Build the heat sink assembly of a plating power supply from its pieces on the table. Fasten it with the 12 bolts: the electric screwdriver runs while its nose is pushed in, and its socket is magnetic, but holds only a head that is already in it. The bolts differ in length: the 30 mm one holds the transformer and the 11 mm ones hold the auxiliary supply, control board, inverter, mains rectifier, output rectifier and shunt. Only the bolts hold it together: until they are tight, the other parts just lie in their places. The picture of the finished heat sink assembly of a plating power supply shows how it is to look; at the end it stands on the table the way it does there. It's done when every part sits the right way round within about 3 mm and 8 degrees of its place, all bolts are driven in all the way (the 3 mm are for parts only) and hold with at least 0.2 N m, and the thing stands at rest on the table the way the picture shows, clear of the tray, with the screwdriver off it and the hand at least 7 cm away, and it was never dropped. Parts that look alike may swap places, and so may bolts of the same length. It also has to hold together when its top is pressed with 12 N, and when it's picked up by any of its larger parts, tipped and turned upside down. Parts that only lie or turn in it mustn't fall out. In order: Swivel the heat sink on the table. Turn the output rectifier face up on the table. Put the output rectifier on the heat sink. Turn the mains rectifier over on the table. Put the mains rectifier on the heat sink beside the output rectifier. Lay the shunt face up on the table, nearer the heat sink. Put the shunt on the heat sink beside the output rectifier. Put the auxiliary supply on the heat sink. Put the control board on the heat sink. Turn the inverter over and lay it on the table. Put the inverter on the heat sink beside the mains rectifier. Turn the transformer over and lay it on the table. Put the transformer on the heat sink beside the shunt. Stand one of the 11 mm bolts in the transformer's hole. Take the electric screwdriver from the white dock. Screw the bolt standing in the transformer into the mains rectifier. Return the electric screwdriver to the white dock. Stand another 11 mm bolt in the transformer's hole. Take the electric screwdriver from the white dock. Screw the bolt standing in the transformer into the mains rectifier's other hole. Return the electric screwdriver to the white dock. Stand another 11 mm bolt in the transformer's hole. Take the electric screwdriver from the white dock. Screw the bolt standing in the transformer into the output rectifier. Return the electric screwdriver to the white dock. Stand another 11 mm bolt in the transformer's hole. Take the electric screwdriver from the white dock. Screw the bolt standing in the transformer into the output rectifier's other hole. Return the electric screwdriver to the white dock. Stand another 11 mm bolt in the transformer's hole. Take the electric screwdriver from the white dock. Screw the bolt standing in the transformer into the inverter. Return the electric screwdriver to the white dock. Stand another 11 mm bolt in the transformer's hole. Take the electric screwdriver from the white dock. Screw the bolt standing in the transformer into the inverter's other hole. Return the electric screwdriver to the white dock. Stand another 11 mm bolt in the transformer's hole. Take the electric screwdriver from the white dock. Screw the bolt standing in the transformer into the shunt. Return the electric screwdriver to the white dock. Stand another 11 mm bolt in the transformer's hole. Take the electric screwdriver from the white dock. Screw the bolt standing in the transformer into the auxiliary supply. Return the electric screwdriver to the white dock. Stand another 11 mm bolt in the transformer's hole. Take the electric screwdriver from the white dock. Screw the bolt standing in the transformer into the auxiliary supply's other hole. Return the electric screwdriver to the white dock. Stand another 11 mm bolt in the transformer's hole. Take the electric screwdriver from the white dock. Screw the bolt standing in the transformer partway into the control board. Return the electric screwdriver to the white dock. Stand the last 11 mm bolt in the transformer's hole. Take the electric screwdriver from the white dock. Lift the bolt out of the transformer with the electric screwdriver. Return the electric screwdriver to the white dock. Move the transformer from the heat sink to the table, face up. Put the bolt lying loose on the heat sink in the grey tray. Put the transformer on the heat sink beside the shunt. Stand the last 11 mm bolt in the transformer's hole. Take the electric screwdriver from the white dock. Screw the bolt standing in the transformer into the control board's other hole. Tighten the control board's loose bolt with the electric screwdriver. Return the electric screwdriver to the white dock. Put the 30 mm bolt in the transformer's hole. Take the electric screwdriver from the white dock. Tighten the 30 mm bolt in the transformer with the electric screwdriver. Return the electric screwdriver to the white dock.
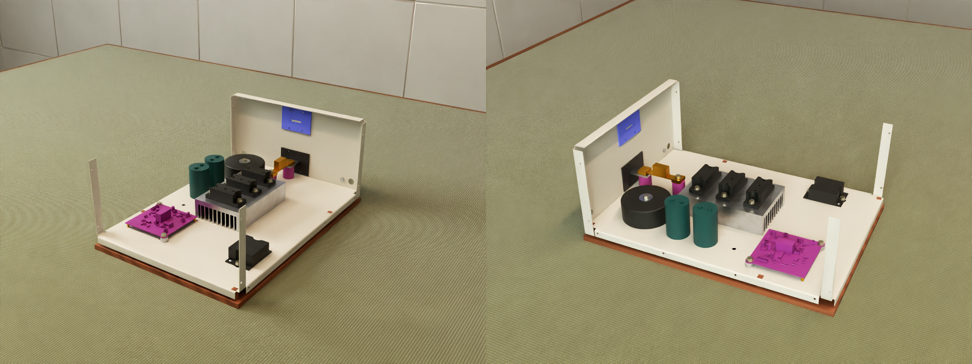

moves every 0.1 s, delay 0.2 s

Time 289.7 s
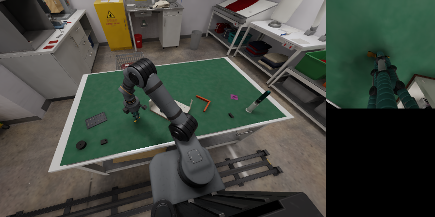C553 R451681366500600499453501588010e482563343

hold
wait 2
R500499501
R501495501
R503487502500502500500
